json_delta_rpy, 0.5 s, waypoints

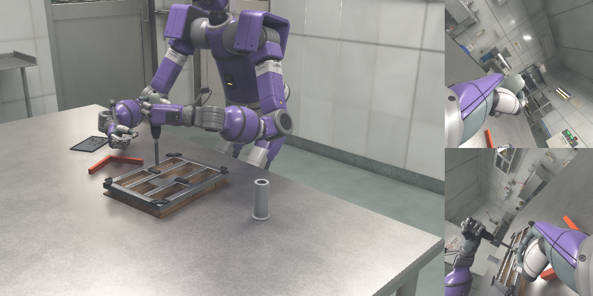R 523 24 97, -33 94 -3, 94 32 -11, 0, tips 18 39 106, 19 52 108, 6 43 71, -10 41 63. L 567 134 248, 5 -100 7, -100 -5 -6, 0, tips 35 -64 103, 20 -38 67, 5 -37 67, -9 -34 61. Base. Camera 1412 1287 636, -67 -65 -35, -69 72 -1

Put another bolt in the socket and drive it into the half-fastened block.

{"right": {"thumb": {"thumb_x": 0.0, "thumb_y": 0.9, "thumb_z": -0.3}, "index": {"index_x": 0.1, "index_y": -0.4, "index_z": -0.2}, "middle": {"middle_x": -0.1, "middle_y": 0.0, "middle_z": -0.1}, "ring": {"ring_x": 0.0, "ring_y": 0.1, "ring_z": 0.0}}, "left": {"position": {"x": -28.0, "y": -32.0, "z": 82.2}, "rotation": {"roll": -6.8, "pitch": -3.0, "yaw": -12.1}, "thumb": {"thumb_x": -0.5, "thumb_y": -1.3, "thumb_z": -0.7}, "index": {"index_x": 2.0, "index_y": -9.0, "index_z": -10.0}, "middle": {"middle_x": -0.3, "middle_y": -10.0, "middle_z": -7.9}, "ring": {"ring_x": -0.7, "ring_y": -9.0, "ring_z": -10.0}}}
